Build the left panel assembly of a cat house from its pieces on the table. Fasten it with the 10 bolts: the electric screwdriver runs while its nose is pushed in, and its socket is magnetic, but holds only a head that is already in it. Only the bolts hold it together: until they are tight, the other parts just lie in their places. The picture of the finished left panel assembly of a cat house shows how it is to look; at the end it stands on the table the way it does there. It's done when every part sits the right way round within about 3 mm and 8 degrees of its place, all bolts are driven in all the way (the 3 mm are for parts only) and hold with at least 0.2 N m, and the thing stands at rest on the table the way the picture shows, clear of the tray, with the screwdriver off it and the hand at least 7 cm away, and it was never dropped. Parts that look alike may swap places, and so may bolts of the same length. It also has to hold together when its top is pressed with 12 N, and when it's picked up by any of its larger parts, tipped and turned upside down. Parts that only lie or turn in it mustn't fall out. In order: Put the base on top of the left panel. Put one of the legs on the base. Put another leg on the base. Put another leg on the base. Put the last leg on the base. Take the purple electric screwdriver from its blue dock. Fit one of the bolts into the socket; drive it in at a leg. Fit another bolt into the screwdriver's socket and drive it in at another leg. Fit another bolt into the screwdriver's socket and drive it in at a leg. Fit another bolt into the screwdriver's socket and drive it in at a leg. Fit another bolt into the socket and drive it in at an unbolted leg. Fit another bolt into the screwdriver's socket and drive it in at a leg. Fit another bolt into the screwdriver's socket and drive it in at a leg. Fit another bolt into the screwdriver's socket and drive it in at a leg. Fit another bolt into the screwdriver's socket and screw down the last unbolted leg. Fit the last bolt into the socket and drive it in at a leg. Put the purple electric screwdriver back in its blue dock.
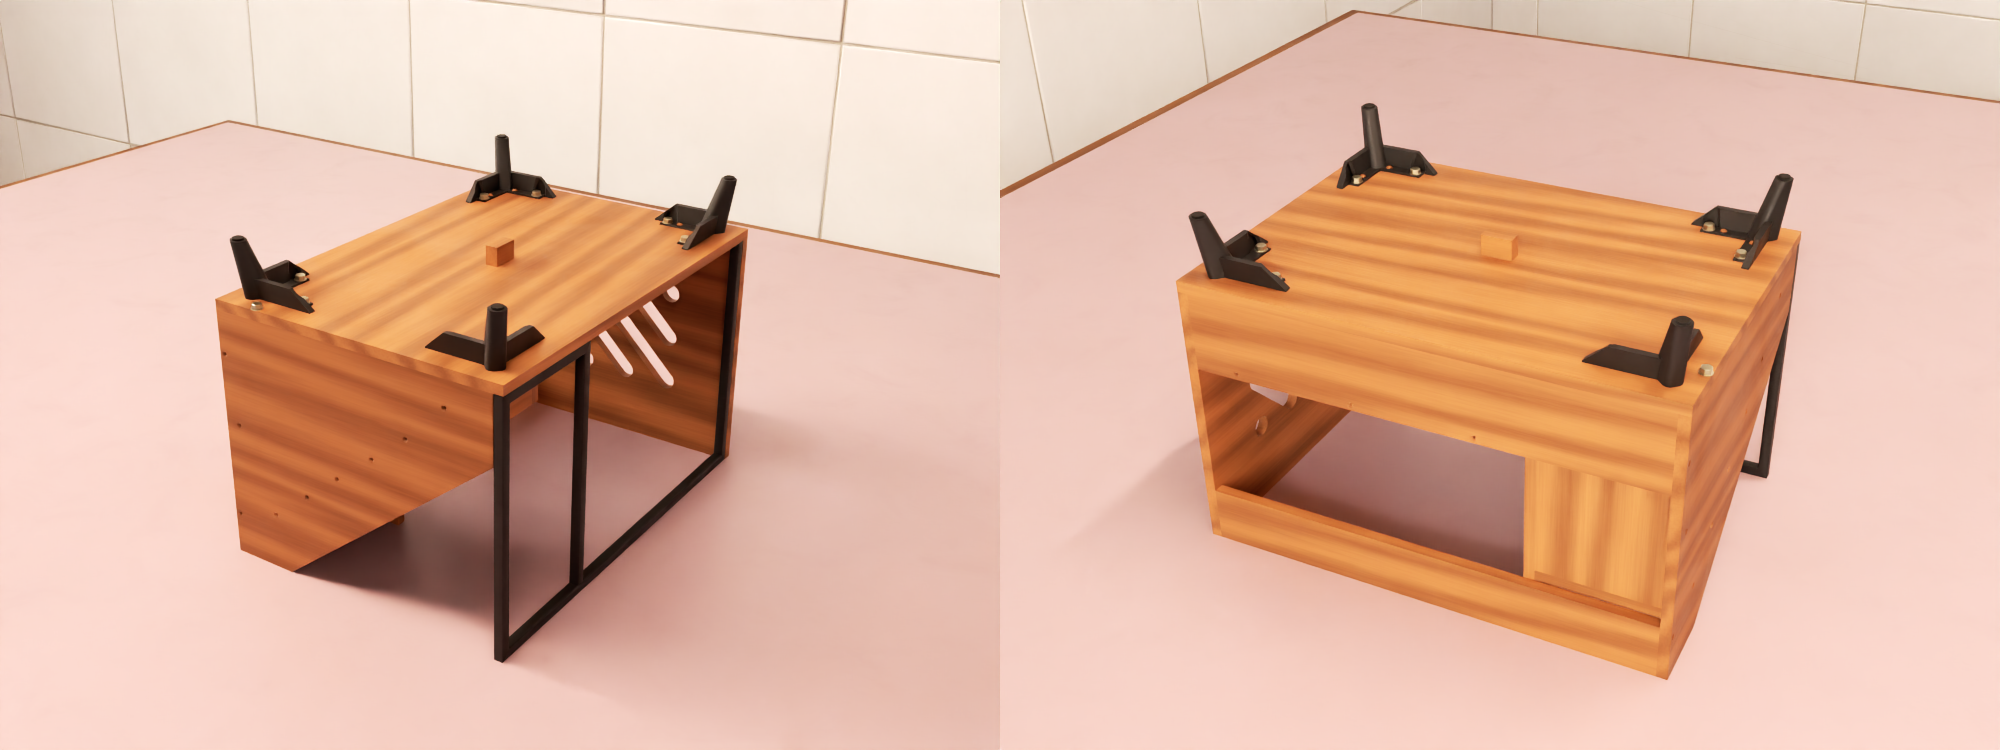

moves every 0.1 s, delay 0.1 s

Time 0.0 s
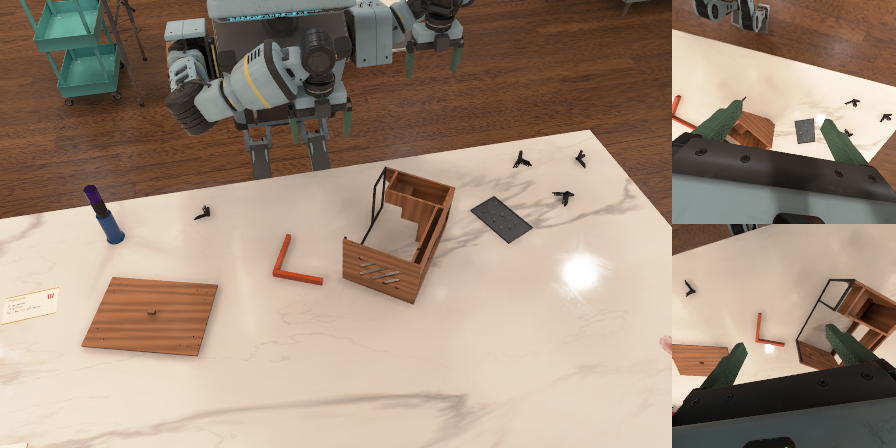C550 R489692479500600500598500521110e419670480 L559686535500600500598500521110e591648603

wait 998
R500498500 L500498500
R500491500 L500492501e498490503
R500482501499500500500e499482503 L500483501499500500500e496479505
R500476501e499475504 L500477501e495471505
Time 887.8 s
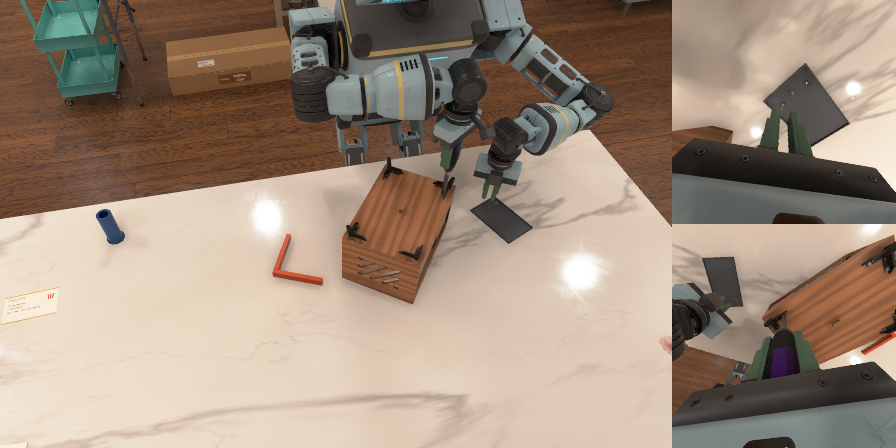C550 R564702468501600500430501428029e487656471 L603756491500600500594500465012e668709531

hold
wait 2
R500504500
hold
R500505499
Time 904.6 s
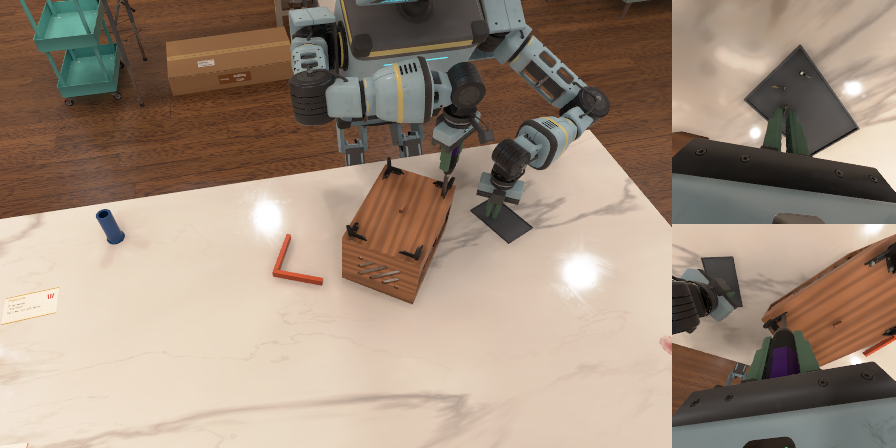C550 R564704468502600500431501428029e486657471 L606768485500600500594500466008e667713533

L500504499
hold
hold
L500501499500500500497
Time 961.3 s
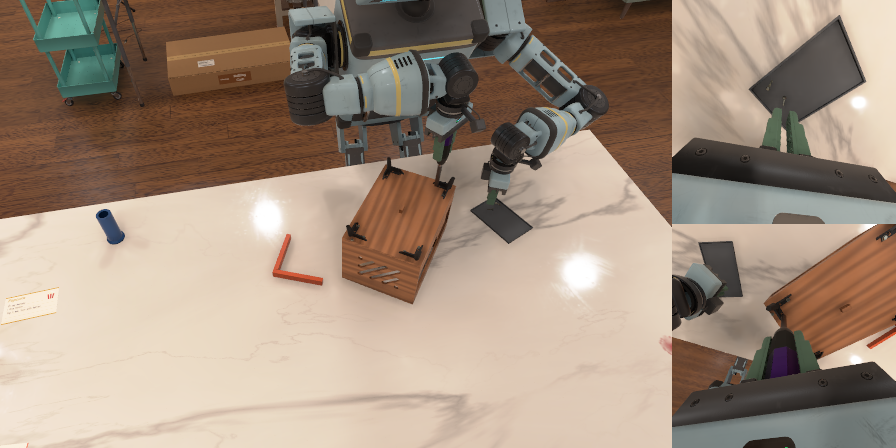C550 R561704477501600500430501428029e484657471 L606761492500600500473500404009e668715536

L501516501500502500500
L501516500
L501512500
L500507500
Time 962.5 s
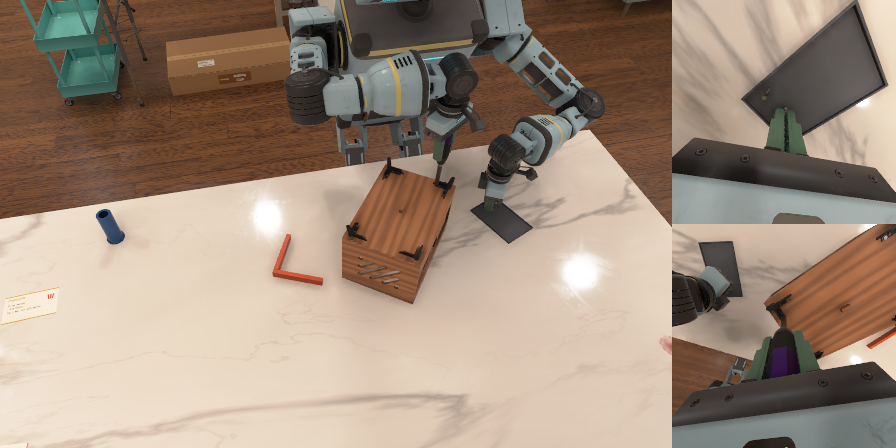C550 R561704477501600500430501428029e484657471 L606770492500600500471500404002e668718539

hold
L500500500500500500508
hold
hold
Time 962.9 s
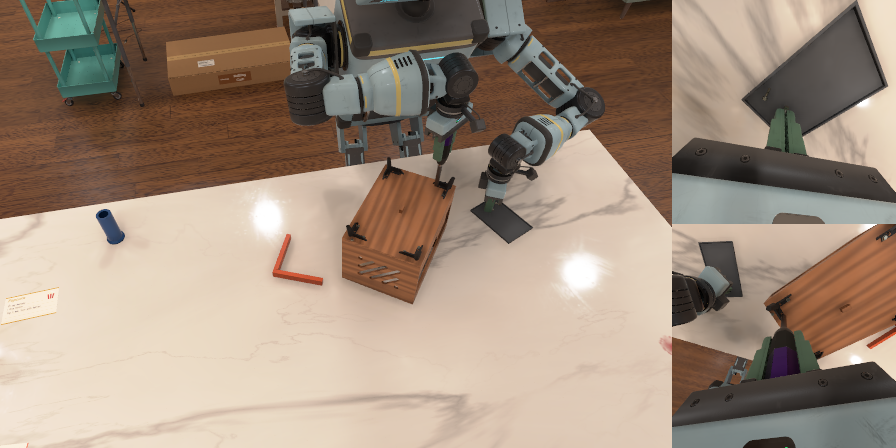C550 R561704477501600500430501428029e484657471 L606770493500600500471500404002e668718539

hold
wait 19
L500498499
L500494499
L499490500500498501500
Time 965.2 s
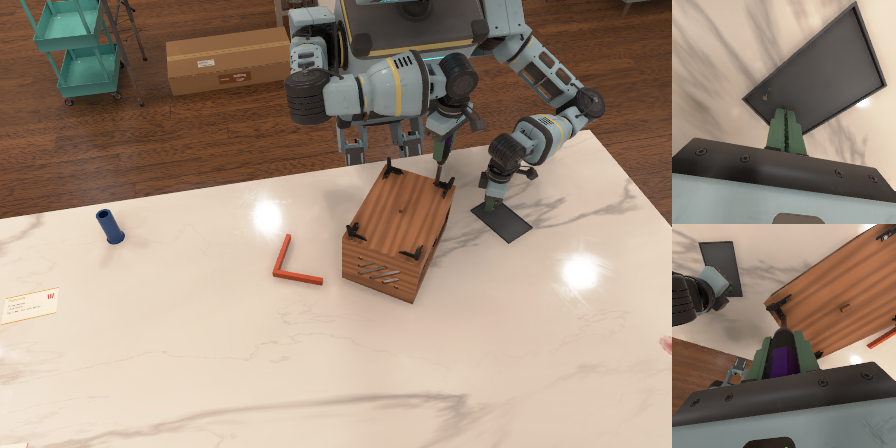C550 R561704477501600500430501428029e484657471 L606769492500600500471500404002e668717538

L499488500501495502500
L496485499502489505500
L493484499503482508500
L489485500504473511500
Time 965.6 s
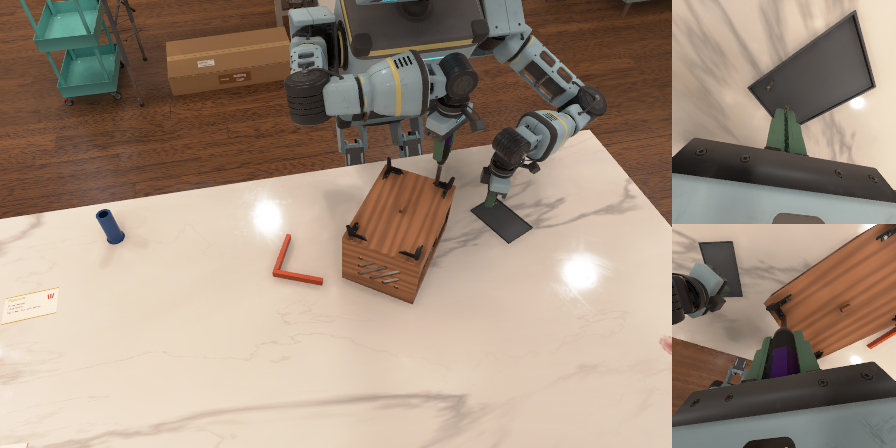C550 R561704477501600500430501428029e484657471 L604763492493600501487501401002e669716539

L486486501506467514500
L485486501509464516500
L485486501511463516500
L485486501513463516500
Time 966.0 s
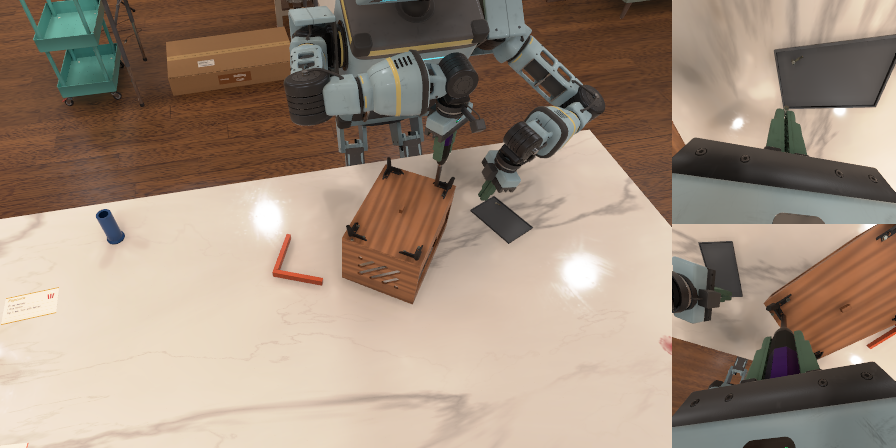C550 R561704477501600500430500428029e484657471 L599757493473596503531512406002e669718542

L485486502516464516500e504503511
L485486502518465515500
L485485501520466515500
L485484501522468515500
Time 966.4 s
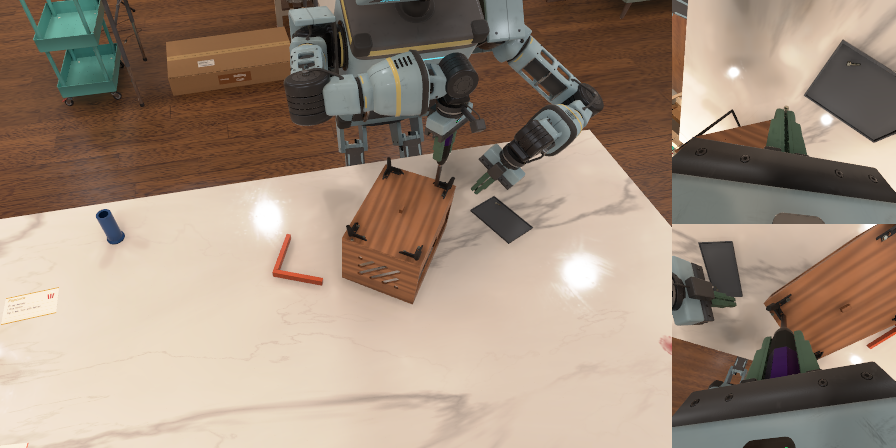C550 R561704477501600500430500428029e484657471 L592751494450586504568542440002e671720546

L487484500525469515500
L487483500527471515500
L486483501528472515500
L486482501529474515500
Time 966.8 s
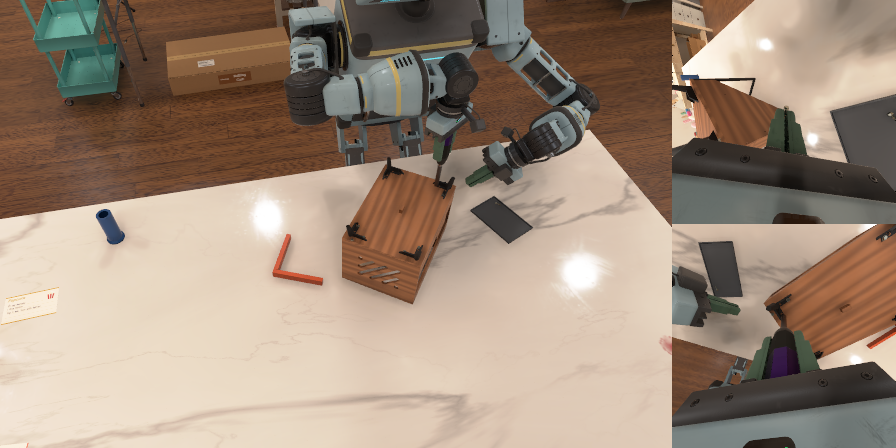C550 R561704477501600500430500428029e484657471 L586743494429570506570571494002e670723550

L486481500531476515500
L486481499533478515500
L486482500534480514500
L488483501535482514500
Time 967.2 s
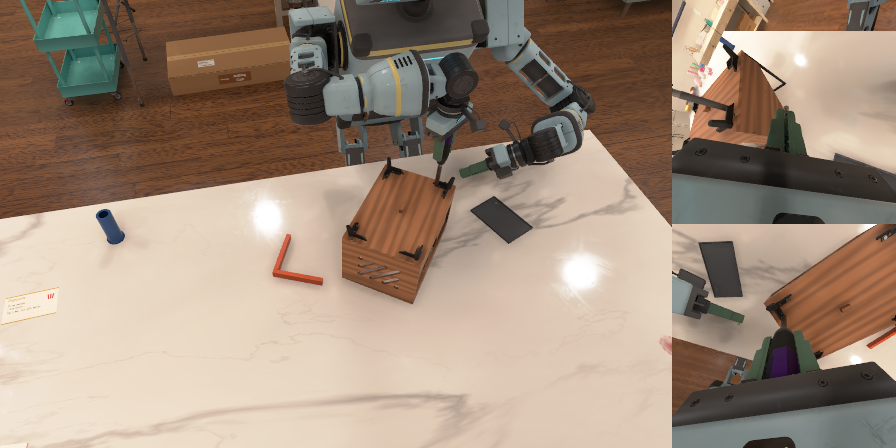C550 R561704477501600500430500428029e484657471 L580735494413550507546573551002e669725552

L489482501537484514500
L489482500538487514500e498504503
L489483500537489514500
L490485500534492513500
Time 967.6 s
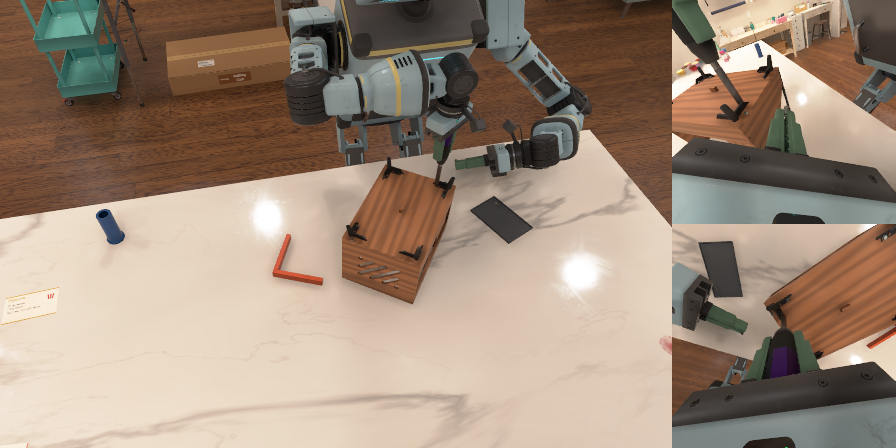C550 R561704477501600500430501428029e484657471 L574727494403523507515533593002e668728555

L492487500529494511500
L494490500521496508500
L496494500514498505500
L498497500
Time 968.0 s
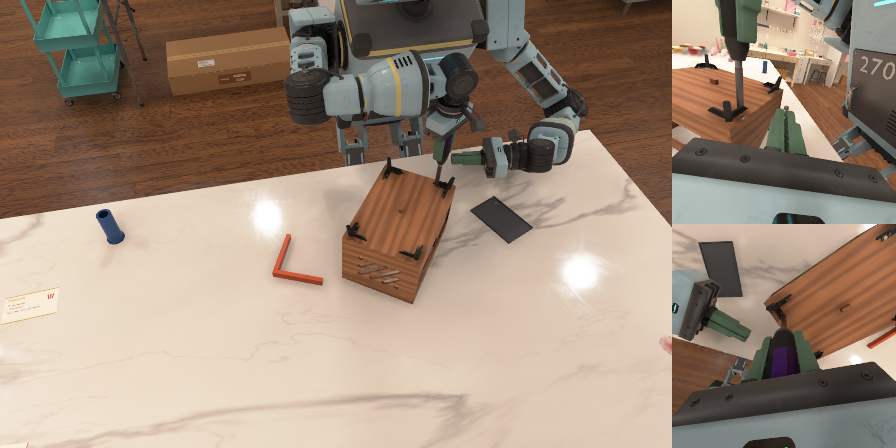C550 R561704477501600500430500428029e484657471 L572722494401509506507503600002e667730555

L500499499502500501500
L500500500
hold
hold
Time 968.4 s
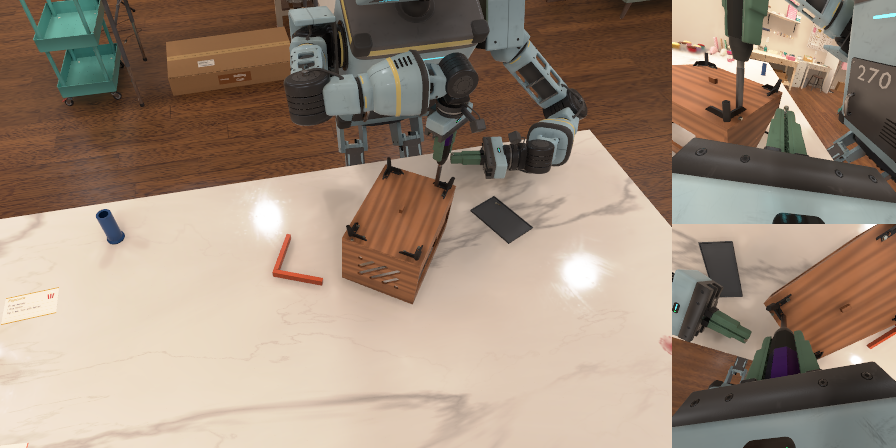C550 R561704477501600500430501428029e484657471 L572722494400507507507500600002e667730555

hold
hold
hold
hold
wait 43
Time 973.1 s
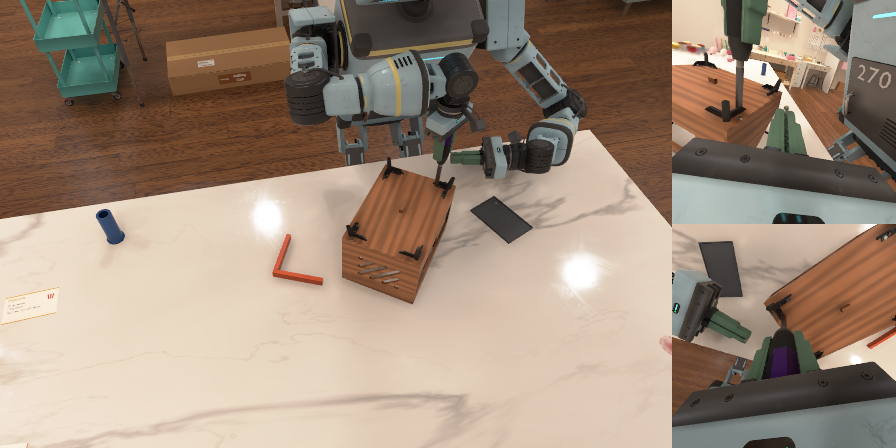C550 R561704477501600500430501428029e484657471 L572722495400507507507500600002e667730556

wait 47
R501502500
R502484499
R504462498
R504463501
